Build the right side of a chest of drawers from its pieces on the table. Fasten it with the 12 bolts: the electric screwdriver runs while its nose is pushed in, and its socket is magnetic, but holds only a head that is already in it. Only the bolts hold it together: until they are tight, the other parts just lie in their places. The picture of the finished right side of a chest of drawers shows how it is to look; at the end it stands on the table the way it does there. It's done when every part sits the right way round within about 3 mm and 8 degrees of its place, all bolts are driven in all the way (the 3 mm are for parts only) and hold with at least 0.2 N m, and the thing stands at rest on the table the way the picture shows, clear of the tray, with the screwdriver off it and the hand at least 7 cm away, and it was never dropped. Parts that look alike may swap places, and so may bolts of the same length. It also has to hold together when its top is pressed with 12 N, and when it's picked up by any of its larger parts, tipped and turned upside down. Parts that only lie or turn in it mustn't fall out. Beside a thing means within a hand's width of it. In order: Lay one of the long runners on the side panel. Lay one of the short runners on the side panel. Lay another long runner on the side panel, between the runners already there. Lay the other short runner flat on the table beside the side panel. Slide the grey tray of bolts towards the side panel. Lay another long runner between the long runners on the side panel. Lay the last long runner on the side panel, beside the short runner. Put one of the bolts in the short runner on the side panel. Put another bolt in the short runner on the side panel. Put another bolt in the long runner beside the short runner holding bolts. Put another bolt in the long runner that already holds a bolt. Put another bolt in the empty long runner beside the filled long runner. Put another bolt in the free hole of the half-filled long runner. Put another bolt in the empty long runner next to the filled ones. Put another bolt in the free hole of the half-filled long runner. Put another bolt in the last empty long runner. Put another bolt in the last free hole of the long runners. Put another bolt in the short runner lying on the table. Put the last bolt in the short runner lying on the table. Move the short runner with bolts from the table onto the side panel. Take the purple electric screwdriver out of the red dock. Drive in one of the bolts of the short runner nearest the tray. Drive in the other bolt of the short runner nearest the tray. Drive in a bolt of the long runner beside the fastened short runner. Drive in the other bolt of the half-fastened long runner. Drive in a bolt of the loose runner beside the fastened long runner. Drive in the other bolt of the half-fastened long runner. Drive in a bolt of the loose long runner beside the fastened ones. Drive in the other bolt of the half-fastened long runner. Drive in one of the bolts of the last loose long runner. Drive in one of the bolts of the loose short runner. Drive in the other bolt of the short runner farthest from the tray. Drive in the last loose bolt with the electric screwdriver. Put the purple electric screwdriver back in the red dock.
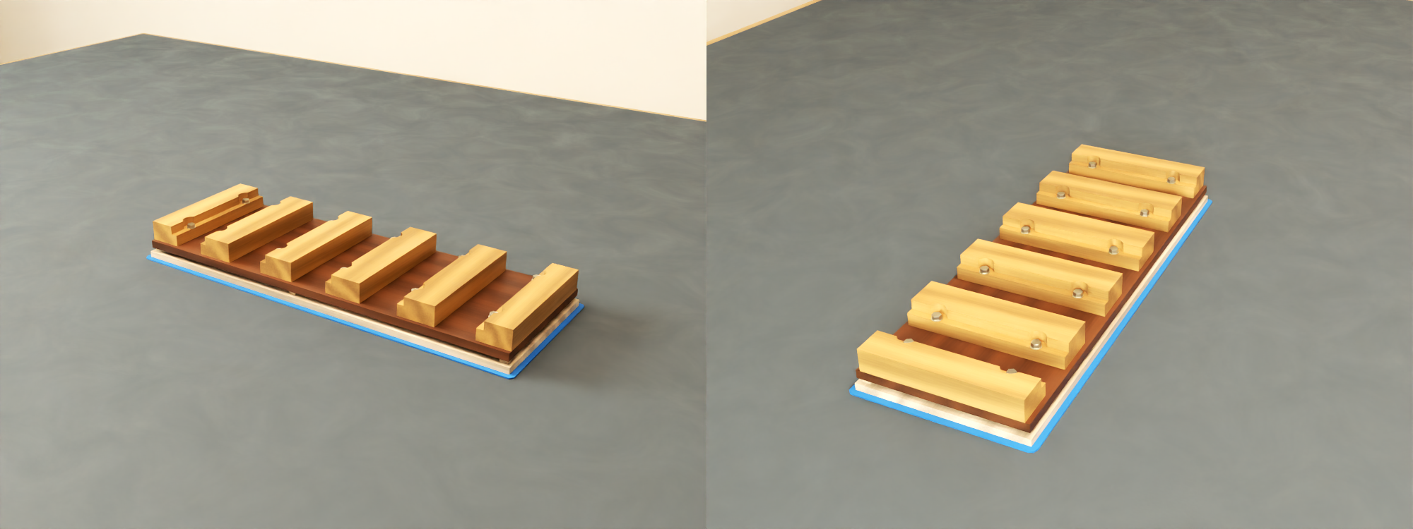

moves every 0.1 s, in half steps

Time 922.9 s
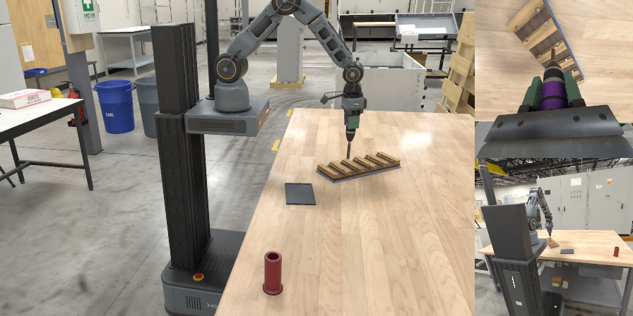C522 R605608586505600501498499600036e545498603

R523500459
R521500460
R516498469
R508498481
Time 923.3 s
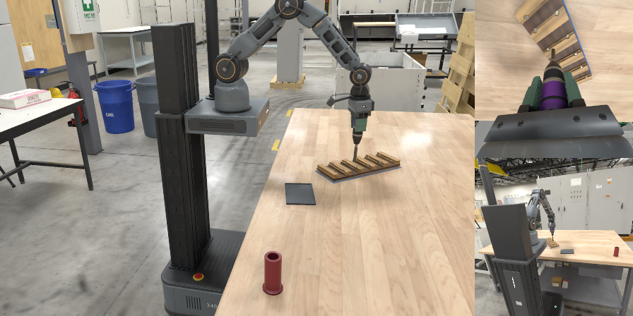C522 R609608578505600501498499600036e548501599

hold
R501498498
hold
hold
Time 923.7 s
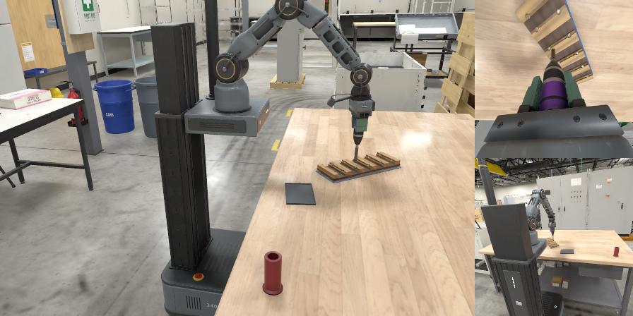C522 R610608577506600501498500600036e548501599

hold
hold
hold
hold
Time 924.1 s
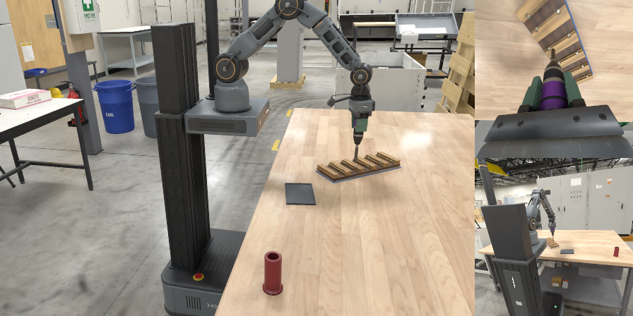C522 R610608577506600501498500600036e548501599

hold
hold
hold
hold
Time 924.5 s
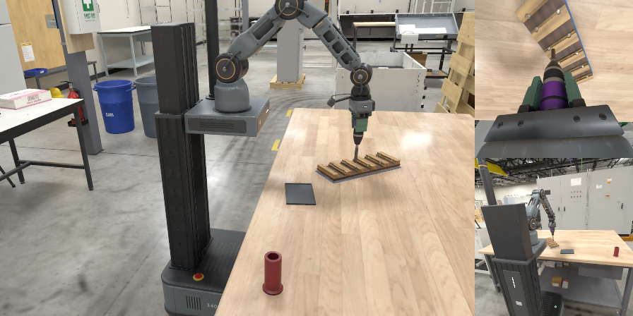C522 R610608577506600501498500600036e548501599

hold
hold
hold
hold
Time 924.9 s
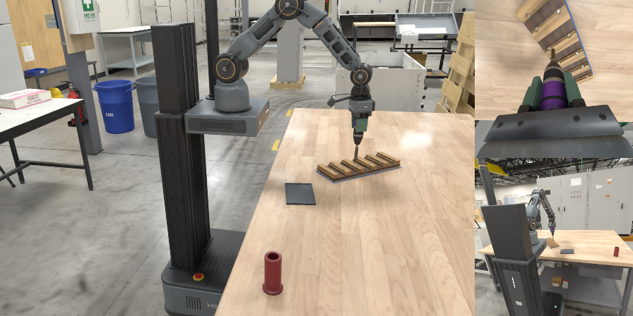C522 R610608577506600501498500600036e548501599

hold
hold
hold
hold
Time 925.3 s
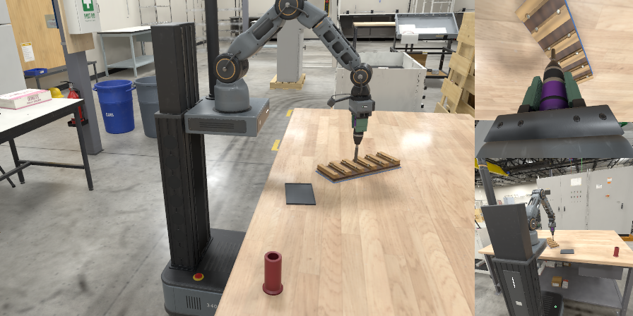C522 R610608577506600501498500600036e548501599

hold
hold
hold
hold
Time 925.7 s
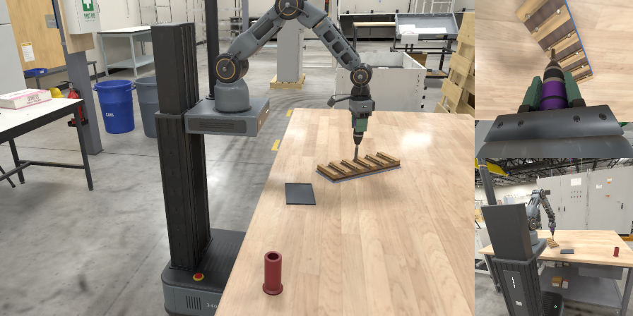C522 R610608577506600501498500600036e548501599

hold
hold
hold
hold
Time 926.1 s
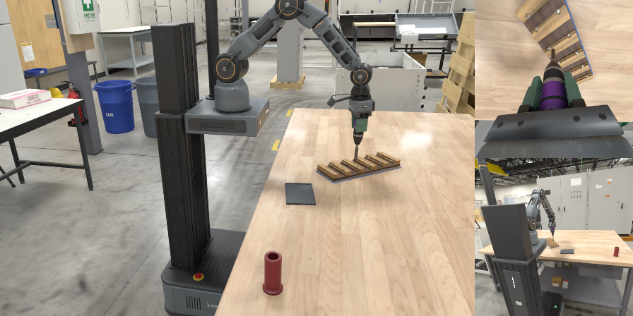C522 R610608577506600501498500600036e548501599

hold
hold
hold
hold
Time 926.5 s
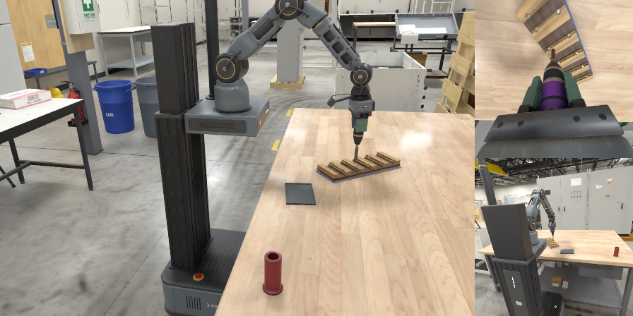C522 R610608577506600501498500600036e548501599

hold
hold
R501500496
R500502492
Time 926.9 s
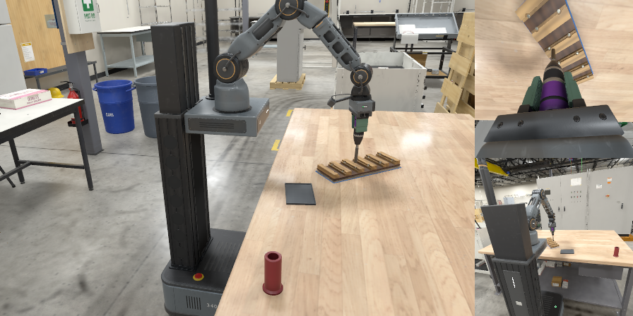C522 R610608577506600501498500600036e548501599

R499506489
R499508489
R499508489
R500506492
